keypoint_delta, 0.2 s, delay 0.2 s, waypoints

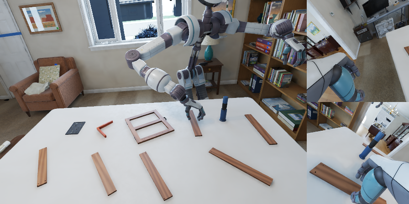R 232 717 1006, 0 100 0, 100 0 -2, 45, tips 22 25 153, 30 91 155, 6 91 154. L 924 424 1161, 0 100 0, -47 0 88, 45, tips 21 -25 153, 30 -91 155, 6 -91 154. Base. Camera 760, -4 49 87, 100 9 0

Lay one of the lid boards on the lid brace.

R498508500496500500504500500t500500500i500500500m500500500 L499500499499501504504501496t500501500i500500500m500500500 B500500500
